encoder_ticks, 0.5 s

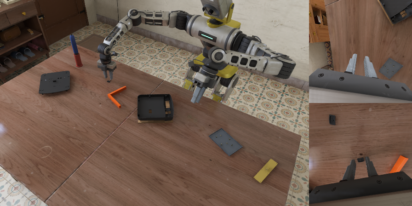R joints 95 56 -121 66 -76 68 -14, 498 -452 796, 0 0 -100, -35 94 0, 29. L joints 111 51 -93 103 -98 81 -41, 530 224 1050, 50 -1 -87, -87 6 -50, 23. Torso joints 350. Base. Camera 1199 577 1748, -53 -47 -70, -67 74 1
3133,2688,674,2798,1185,2818,1885,29,3309,2624,992,3215,938,2974,1586,23,350,0,0,2048

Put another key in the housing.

3097,2675,677,2776,1190,2791,1874,29,3309,2624,992,3216,938,2973,1586,23,350,0,0,2048
